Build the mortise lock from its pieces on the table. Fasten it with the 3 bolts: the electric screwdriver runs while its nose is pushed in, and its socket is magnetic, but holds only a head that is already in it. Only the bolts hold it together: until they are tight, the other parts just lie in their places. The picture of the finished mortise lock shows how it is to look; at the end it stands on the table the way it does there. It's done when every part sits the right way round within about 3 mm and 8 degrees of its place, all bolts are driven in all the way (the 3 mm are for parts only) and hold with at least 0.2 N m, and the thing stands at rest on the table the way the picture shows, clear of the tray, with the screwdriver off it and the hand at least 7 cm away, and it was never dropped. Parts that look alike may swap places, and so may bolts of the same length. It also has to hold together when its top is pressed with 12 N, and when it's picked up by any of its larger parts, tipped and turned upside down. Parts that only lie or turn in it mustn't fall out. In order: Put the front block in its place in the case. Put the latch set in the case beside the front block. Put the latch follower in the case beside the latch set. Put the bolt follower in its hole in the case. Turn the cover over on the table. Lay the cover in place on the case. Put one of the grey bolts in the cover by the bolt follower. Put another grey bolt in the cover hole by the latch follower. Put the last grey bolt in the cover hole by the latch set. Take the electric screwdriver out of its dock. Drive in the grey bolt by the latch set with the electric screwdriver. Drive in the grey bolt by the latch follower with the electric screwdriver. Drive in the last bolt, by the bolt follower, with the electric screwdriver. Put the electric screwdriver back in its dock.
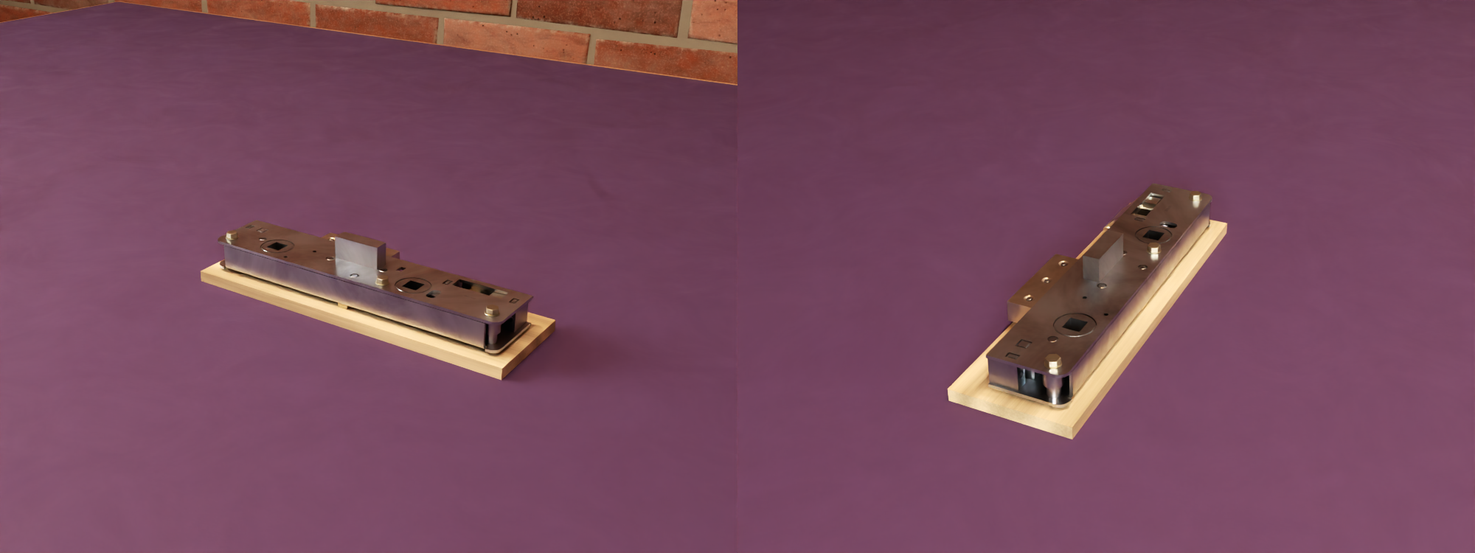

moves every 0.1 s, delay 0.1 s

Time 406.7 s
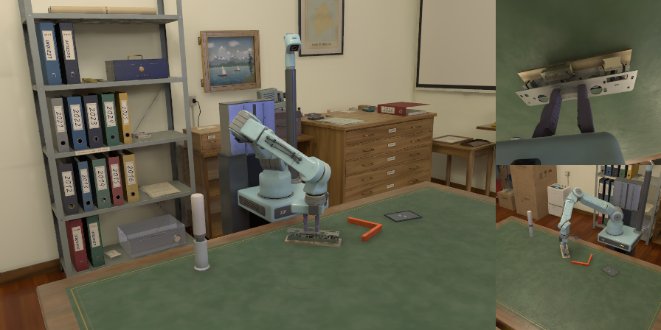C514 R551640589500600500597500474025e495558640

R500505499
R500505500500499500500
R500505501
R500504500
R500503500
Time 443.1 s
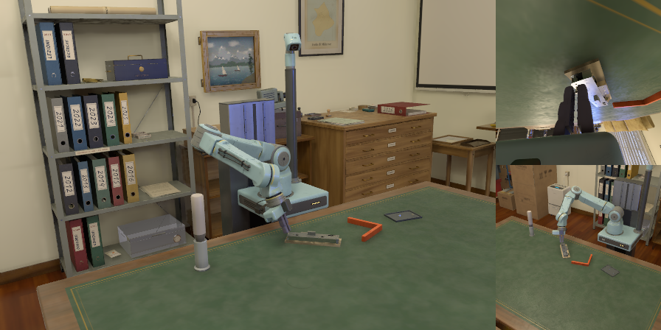C514 R528642593533593484547498588006e457570657

R500502500
hold
R500502500
R500503500
R500503500
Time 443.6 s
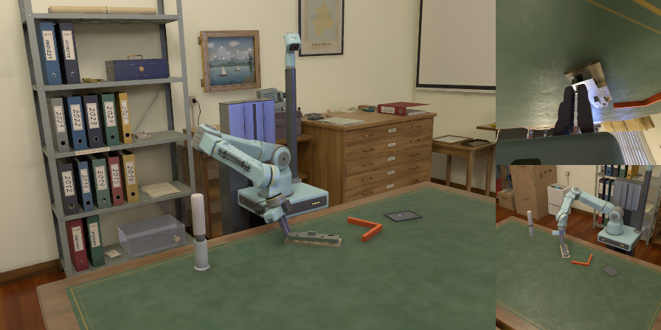C514 R528643593533593484547498588006e457571657

R500503500
R500503500
R500503500
hold
R500500500
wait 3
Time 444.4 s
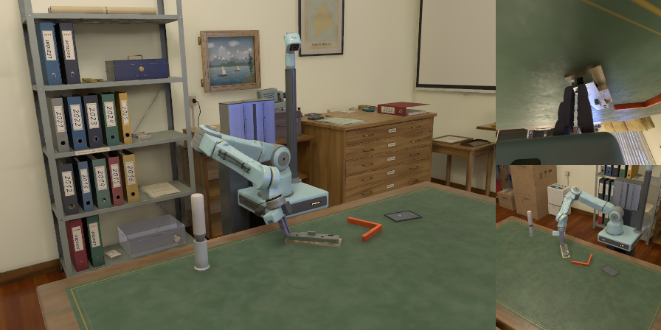C514 R528644593533593484547498588006e457571656

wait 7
R500500501
R500500501500500500505
R501500501
R501501502
hold
hold
R500500500
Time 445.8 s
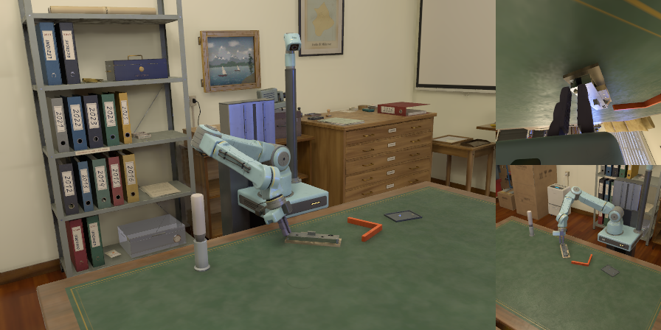C514 R528644593533593484547499588011e457571657

hold
hold
hold
hold
hold
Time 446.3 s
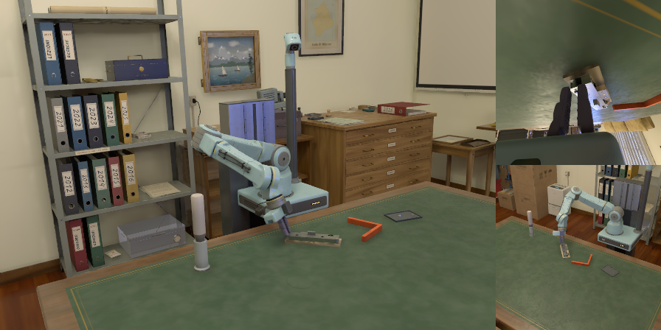C514 R528644593533593484547498588011e457571657

hold
hold
hold
hold
hold
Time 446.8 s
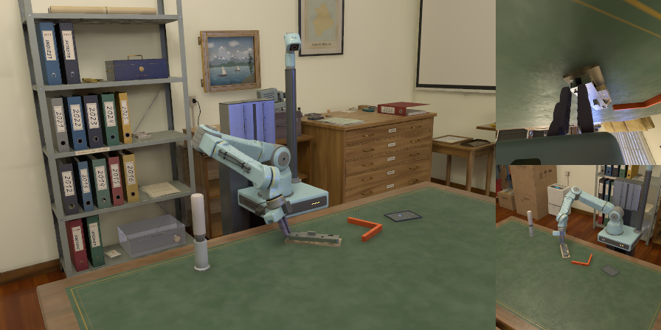C514 R528644593533593484547498588011e457571657

hold
hold
hold
hold
hold
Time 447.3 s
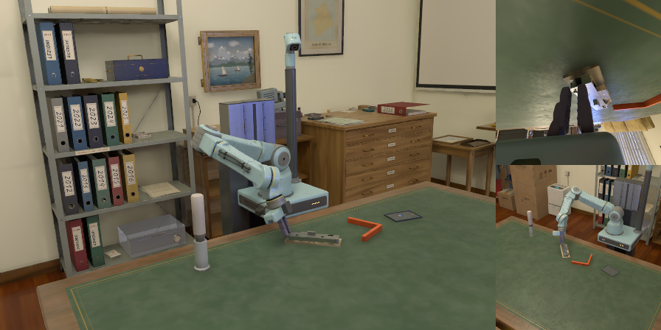C514 R528644593533593484547498588011e457571657

hold
hold
hold
hold
hold
